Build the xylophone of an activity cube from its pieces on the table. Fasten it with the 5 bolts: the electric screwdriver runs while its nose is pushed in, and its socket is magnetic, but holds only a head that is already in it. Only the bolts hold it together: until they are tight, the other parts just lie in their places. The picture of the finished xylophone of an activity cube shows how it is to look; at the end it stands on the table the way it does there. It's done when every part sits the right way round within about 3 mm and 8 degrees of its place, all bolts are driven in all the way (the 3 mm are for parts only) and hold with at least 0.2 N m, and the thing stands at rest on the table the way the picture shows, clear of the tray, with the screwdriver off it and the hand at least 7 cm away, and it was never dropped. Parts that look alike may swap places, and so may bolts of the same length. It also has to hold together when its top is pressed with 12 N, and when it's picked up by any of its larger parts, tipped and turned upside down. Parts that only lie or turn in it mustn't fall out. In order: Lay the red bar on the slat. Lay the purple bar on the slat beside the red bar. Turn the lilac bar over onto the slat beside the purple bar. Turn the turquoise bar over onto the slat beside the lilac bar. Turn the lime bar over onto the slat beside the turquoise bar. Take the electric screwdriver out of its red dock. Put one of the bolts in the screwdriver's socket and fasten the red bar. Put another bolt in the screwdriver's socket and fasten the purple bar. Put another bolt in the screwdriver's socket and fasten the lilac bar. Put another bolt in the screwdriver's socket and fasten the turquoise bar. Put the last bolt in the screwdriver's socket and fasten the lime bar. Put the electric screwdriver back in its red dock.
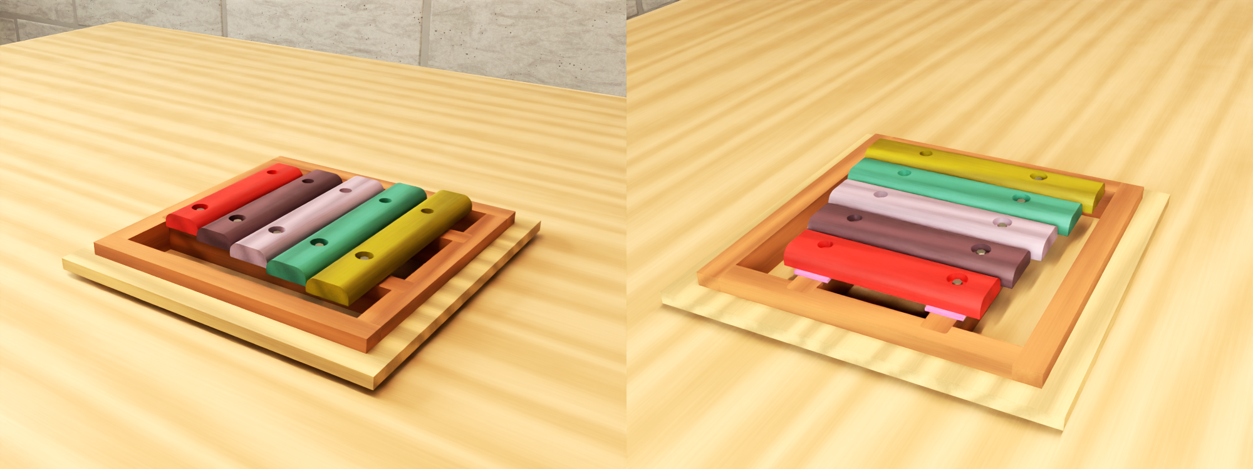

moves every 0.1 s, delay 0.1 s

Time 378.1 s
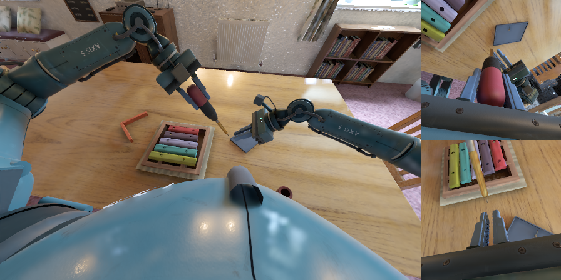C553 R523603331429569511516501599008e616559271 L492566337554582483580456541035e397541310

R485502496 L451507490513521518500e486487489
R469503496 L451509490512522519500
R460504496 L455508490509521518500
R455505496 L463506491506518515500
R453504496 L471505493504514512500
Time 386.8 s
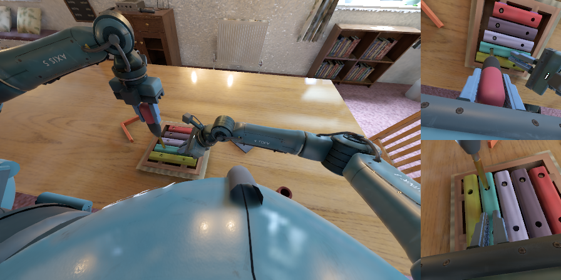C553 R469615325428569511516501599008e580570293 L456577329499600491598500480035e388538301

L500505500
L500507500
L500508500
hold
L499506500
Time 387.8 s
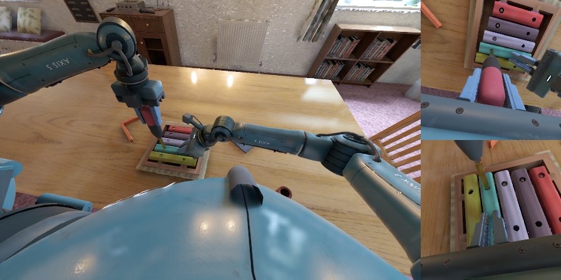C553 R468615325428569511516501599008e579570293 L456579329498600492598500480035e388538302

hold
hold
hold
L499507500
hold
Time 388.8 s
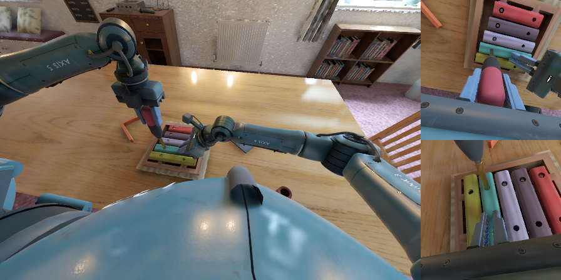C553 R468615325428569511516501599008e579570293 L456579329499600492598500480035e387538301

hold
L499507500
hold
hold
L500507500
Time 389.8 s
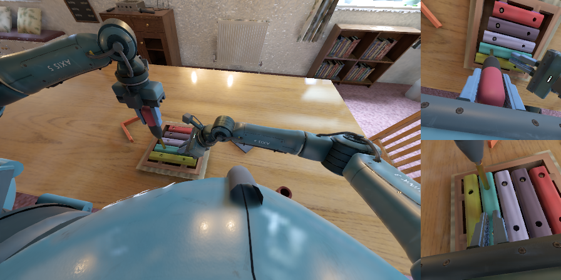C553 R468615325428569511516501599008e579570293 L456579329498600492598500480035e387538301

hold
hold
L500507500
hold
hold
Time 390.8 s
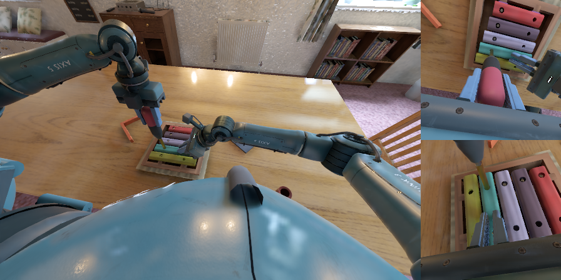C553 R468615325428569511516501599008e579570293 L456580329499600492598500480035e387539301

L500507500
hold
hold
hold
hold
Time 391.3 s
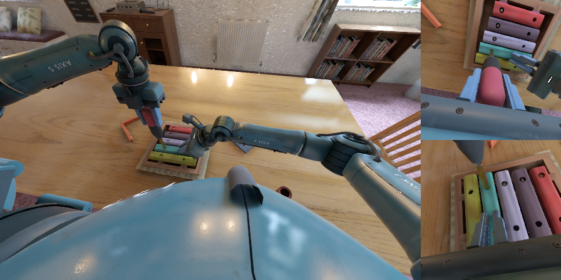C553 R468615325428569511516501599008e579570293 L456580329498600492598500480035e387539301

L499507500
hold
hold
L500507500
hold
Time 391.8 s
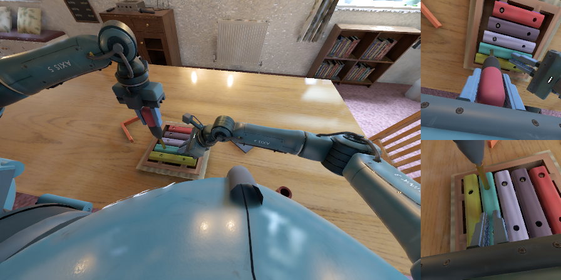C553 R468615325428569511516501599008e579570293 L456580329499600491598499481035e387539301

hold
hold
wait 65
L499506500
L499501500
L500494500
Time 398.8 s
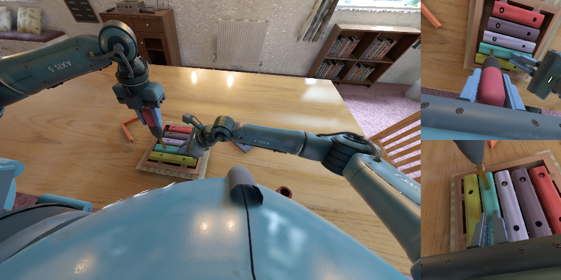C553 R468615325428569511516501599008e579570293 L456580329499600491598500480035e387538301

L500482499
R501503500 L501471499e503487503
R503497499e503495502 L506468500500500499500
R505490499 L512474502500500497500e508489508
R510481500497503500500e511492503 L519484503499500496500
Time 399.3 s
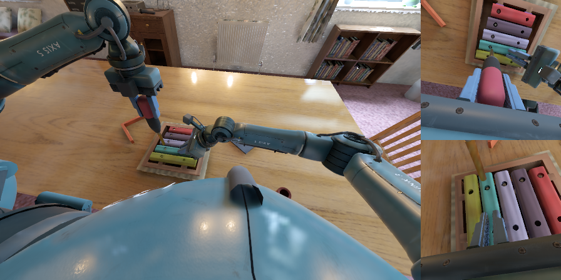C553 R470615325429570511516501599008e581569293 L458569328500600491598498480035e390536304

R516473502494506500500 L525490503499500494500e512494511
R525484505487513499500e518493498 L527499502499500494500
R532491511481520499500 L528498504499500494500e513497511
R536502512477524499500e520500493 L529499503499500494500
R537501514477527499500 L530498504499500494500e515498511
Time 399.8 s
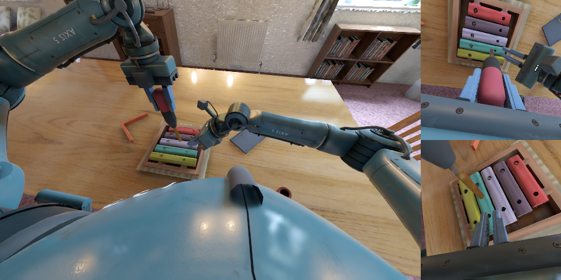C553 R483606329433573512543526587008e590564291 L473566330511599489597487480035e398535310

R537504512477527498500e518500492 L530500503499500494500
R536501514479527499500 L531497503499500493500e515499510
R537505513479528499500e516499493 L530499502499500493500
R536501513480528499500 L530497503499500493500e515500509
R537503512480528499500e514498493 L530499503499500493500
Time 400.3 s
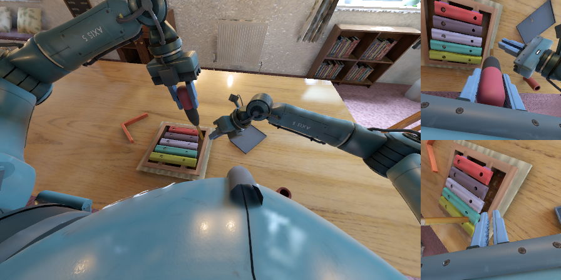C553 R503608336441579513577551537008e599562287 L489565332523596486595475480035e407536316

R536501513481529499500 L530497504500500493500e517499509
R537505513481530498500 L530499504499500494500
R537501514482530499500 L530497504499500494500
R537503513483530499500 L529499503499500493500
R537503513484530499500 L530498503499500493500
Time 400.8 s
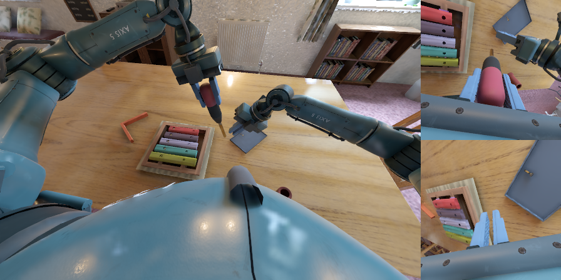C553 R524609344450585516581552473008e605559283 L506564334534593484591463481035e416537321

R536503513484530499500 L529498503499500493500
R537502512485531499500 L529498503499500493500
R536502512486532499500 L529498503499500493500
R537502513486533499500 L529497502499500494500
R537502513487532499500 L527497502499500494500
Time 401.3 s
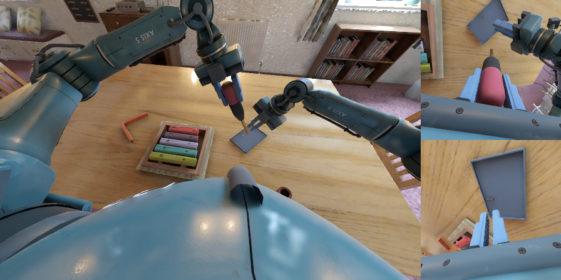C553 R544610352461591517549536420008e609556281 L521563335545588482586452482035e427539324

R538502513488532499500 L525498503499500494500
R537502513489532499500 L522499503499500495500
R537502513489533499500 L520498503500500495500
R537503513490533499500 L516498502500500496500
R536503513491533499500 L512498501500500497500
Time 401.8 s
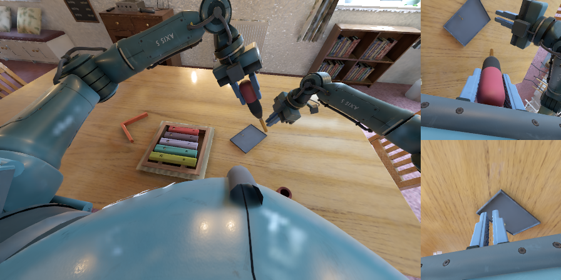C553 R565612359473595517492516402008e611554280 L533563337552583481581445482035e434541325

R537503513491534500500 L510499500500500497500
R536502512492534500500 L508498501
R532501511494530499500 L505498500
R527500509495525499500 L502498500500500499500
R520501507497518499500 L499499500
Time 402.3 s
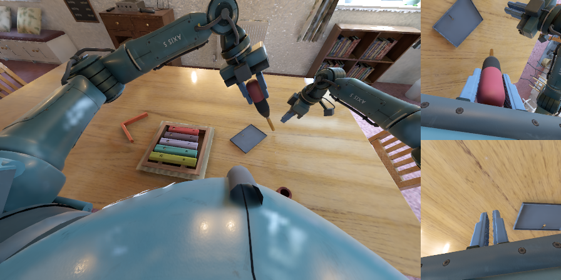C553 R584613365483597517439503421008e609552282 L537562337555582481580443482035e437542325

R512501505498512500500
R505501502499506500500
R502500500
hold
hold
hold
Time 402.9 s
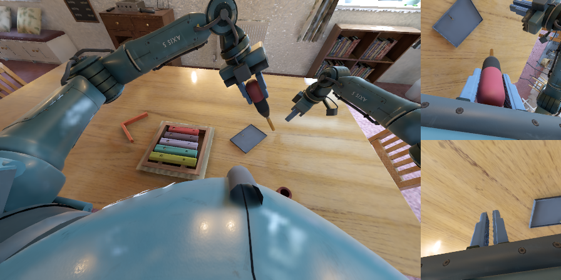C553 R588613366486598517430502428008e609552282 L536563337555582481580442482035e436542325

B500501500
B498504500
L500499500 B496510500
B494516500
R499499500 B492521500
B490525500
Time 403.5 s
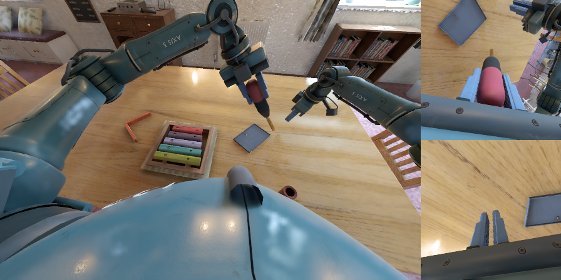C553 R588613366486598517430502428008e609552282 L537563337555582481580442482035e437542325

B488529500
B487532500
B486534500
B486536500
B486537499
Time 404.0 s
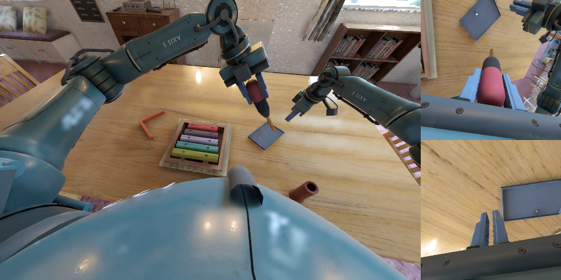C553 R588613366486598517430502428008e609552282 L536563337555582481580442482035e436542325

B486535499
B486534500
B487532500
B488530500
B490525500
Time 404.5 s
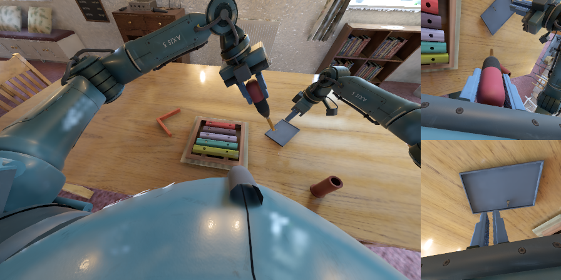C553 R588613366486598517430502428008e609552282 L537563337555581481580442482035e437542325

B492521500
B494516500
B495512500
hold
hold
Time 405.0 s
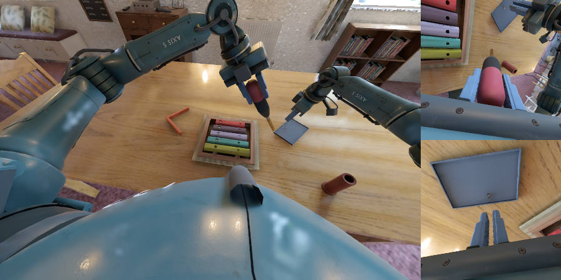C553 R588613366486598517430502428008e609552282 L537563337555581481580442482035e437542325

hold
hold
hold
hold
hold
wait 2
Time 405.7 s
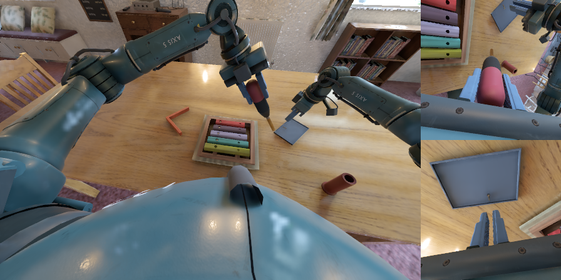C553 R588613366486598517430502428008e609552282 L537563337555582481580442482035e437542325

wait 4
R500503500500501500500
R500508500500502500500
R500514500500503500500
R500519500500504500500
R500519500500504500500
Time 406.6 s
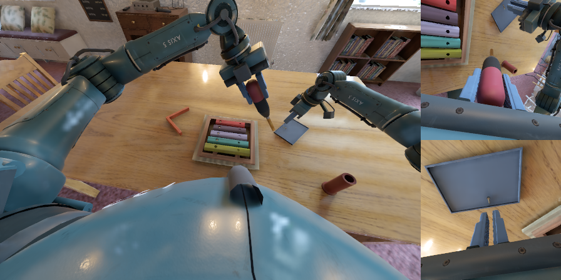C553 R588619366486598517427502431008e608555282 L537563337555582481580442482035e437542325

R500515500500503500500
R500511501500502500500
R500509501
R500507500
R500504500
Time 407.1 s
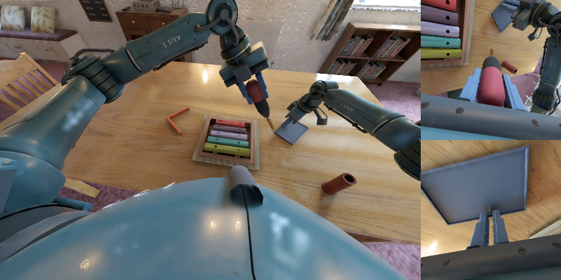C553 R588625366487598517425502434008e607557283 L537563337555582481580442482035e437542325

R500503500
R500503500500501500500
R500502499
hold
hold
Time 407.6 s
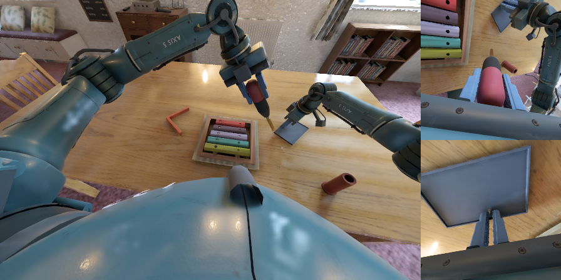C553 R588626366487598518425502434009e607558283 L537563337555582481580442482035e437542325

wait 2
R500501500
R500501500500500500503
R500500500500500500503
R501500500500500500496
R502500499
R502499497500500499500
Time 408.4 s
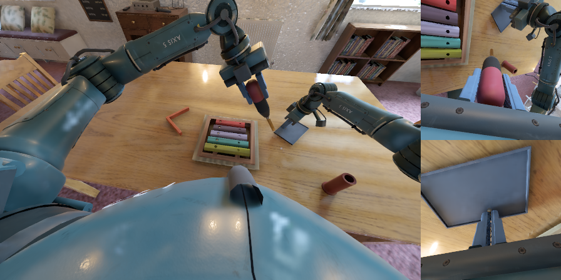C553 R588626366487598518425502434004e607558282 L537563337555582481580442482035e437542325

R502499497497500497500
R502499498493500494500
R501501499491500492500
R501502499491500492500
R500501499492500493500
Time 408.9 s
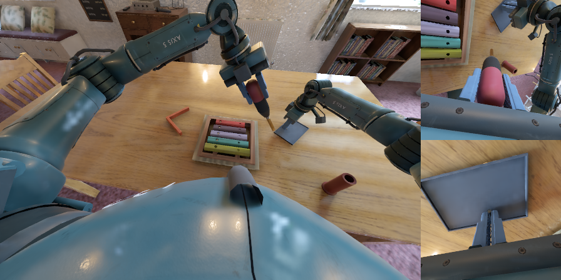C553 R589626365497600506425502434004e601556288 L537563337555582481580442482035e437542325

R500501499495500495500
R500501500498500497500
R501501500499500499500
R500500500
hold
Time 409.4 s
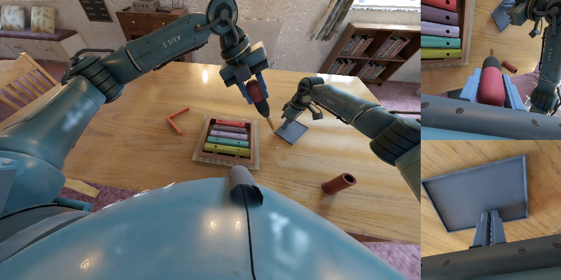C553 R589627364502600501425502434004e597555290 L537563337555582481580442482035e437542325

hold
R500500500500500500495
hold
hold
hold
hold
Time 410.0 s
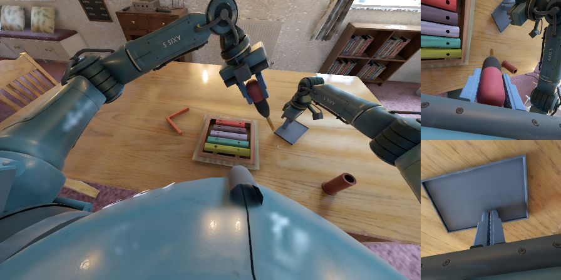C553 R589627364502600501425502434002e597555290 L537563337555582481580442482035e437542325

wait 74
R500499500
R500493500
R500485500
R500478499500497500500
R500473498500494501500
R499479496501486503500
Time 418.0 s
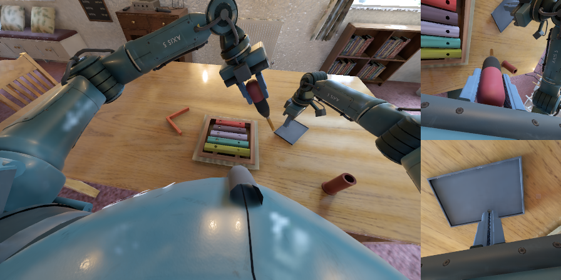C553 R589619364502600501427502432002e600551289 L537563337555581481580442482035e437542325

R498490493502476505500
R498496490503469507500
R498497489504465507500
R498498488505464507500
R498498488505465506500
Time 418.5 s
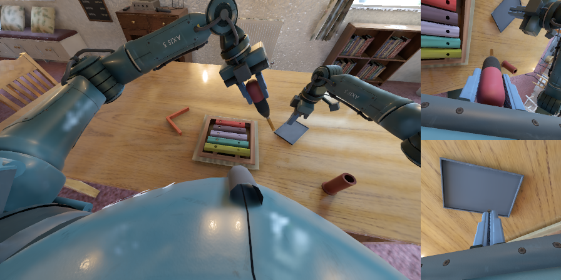C553 R588615360490599504470501405002e608551283 L537563337555581481580442482035e437542325

R499498489506465506500
R498498489508464507500
R498498488509465507500
R499498488510465506500
R498498488511465505500
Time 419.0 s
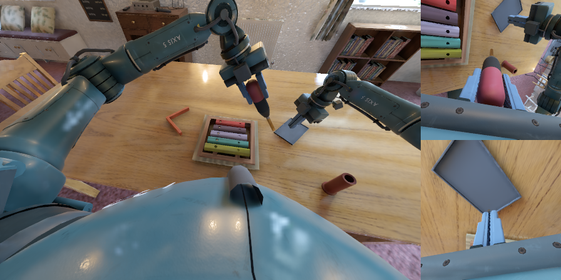C553 R586613354474596507534515407002e615553276 L537563337555581481580442482035e437542325

R498498488512466505500
R498498489513466506500
R498498490514467506500
R498498489515467505500
R498497488516467505500
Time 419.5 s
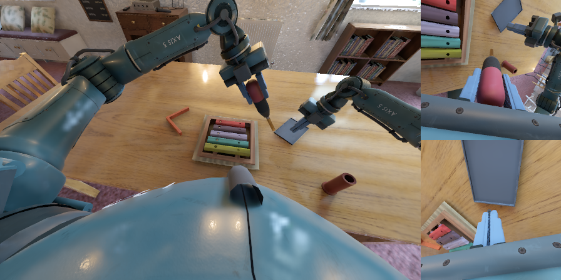C553 R584612347460591509578539452002e620555268 L537563337555581481580442482035e437542325

R498497489516467504500
R499498489517468504500
R499497489519468505500
R499497488519469505500
R498497489520470504500 L506498499
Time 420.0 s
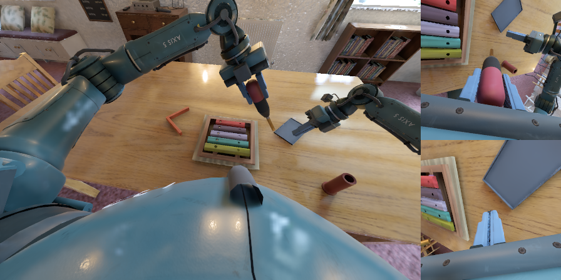C553 R583610340447584510584551518002e624557260 L537563337555581481580442482035e437542325

R498497489521470504500 L512498498
R499497488522471503500 L518499498
R499497488523471503500 L520500497
R498497488524471504500 L518502497
R498497489524472504500 L512504498500499499500
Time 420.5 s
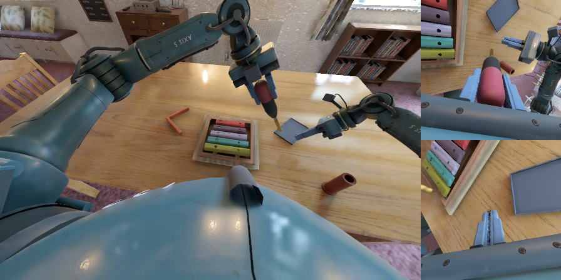C553 R582609333436576510554535577002e626559252 L544563336555582481580442482035e444541325

R496496490523475503500 L508505499
R492495492521478502500 L505504499
R484494496516484502500 L503503499
R477493500509491501500 L502503499
R477493502504496500500e499499505 L502502500
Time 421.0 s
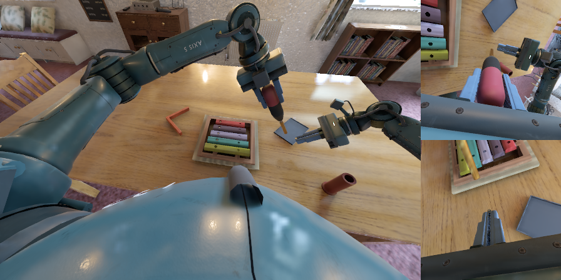C553 R577606329429569511518504598002e627561249 L548566335555581481580442483035e446543325

R482495503 L501501500
R490497501
hold
R500500500
hold
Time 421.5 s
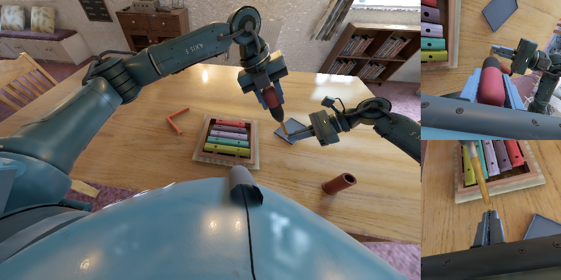C553 R571604330429569510516502599002e626561251 L549566335555581481580442483035e447543325

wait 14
L502500499
L504502499
L504503499
R501499500 L502502500
L501501500
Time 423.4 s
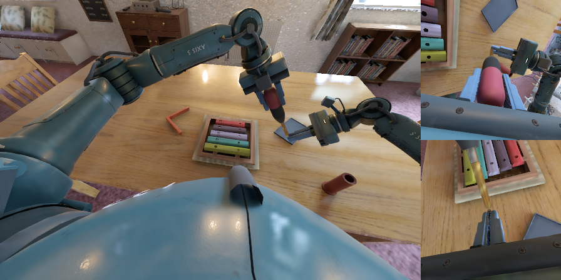C553 R571604330429569510516502599002e626561251 L550567335555581481580442483035e448543325

R500499500 L501501499
hold
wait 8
L500499500
L501500500
hold
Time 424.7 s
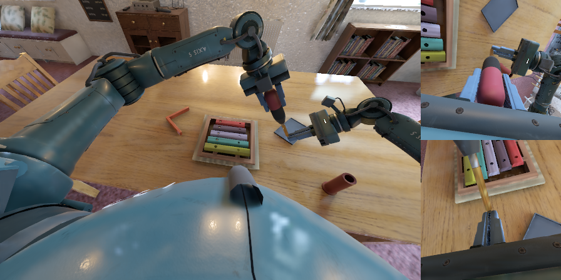C553 R571604330429569510516502599002e626561251 L550568335555581481580442483035e448544325

L501500500500501500500
L500500500505507499500
L499500499511515498500
L499500499514520497500
L500499500514521497500
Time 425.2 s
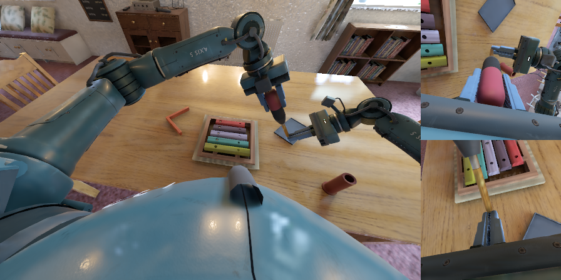C553 R571604330429569510516502599002e626561251 L550568334554582482575443465035e449544325

L501499500514521498500
L501499501513519498500
L500499501503504499500
L500500501490485501500
L500500500483475502500
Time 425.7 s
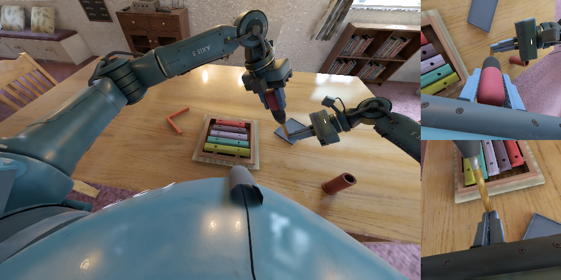C553 R571604330429569511516502599002e626561251 L551568334552584482563449441035e450543325

L499500500481472503500
L499500499481472503500
L500500499482473503500
L501499499482473504500
L502499500481472504500
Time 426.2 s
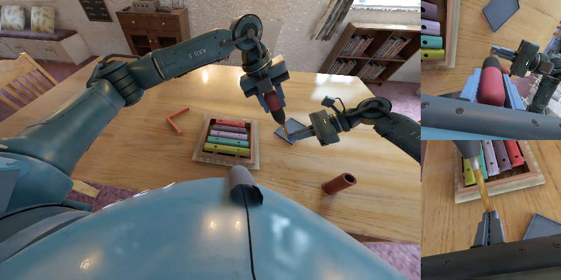C553 R571604330429569510516502599001e626561251 L551569335557580481582442499035e448544325

L502499500481472504500
L501499501481473503500
L500500501488482502500
hold
L500499500500499500500
